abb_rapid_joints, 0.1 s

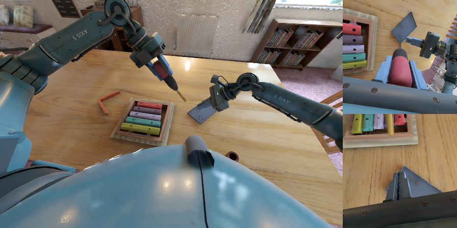R joints 65 40 -76 94 -80 59 -57, 479 -59 83, 0 65 -76, 98 13 11, 2. L joints 81 46 -66 100 -73 80 -126, 469 103 245, 0 -57 -82, 0 -82 57, 35. Torso joints 337. Base. Camera 103 13 496, 59 11 -80, 18 -98 0
T_ROB_R: MoveAbsJ [65.2,40.5,-75.6,93.9,-80.2,58.8,-57.2], vmax, fine, tool0;
T_ROB_R: g_MoveTo 1.8;
T_ROB_L: MoveAbsJ [81.1,45.6,-66.5,100.0,-72.6,79.7,-125.8], vmax, fine, tool0;
T_ROB_L: g_MoveTo 35.5;
Set_torso [336.6];
Set_base [0.0,0.0,0.0];

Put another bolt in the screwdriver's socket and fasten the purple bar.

T_ROB_R: MoveAbsJ [63.8,39.9,-74.8,96.0,-78.9,55.2,-47.8], vmax, fine, tool0;
T_ROB_R: g_MoveTo 0.0;
T_ROB_L: MoveAbsJ [80.6,45.3,-66.6,100.0,-73.1,79.1,-125.9], vmax, fine, tool0;
T_ROB_L: g_MoveTo 0.0;
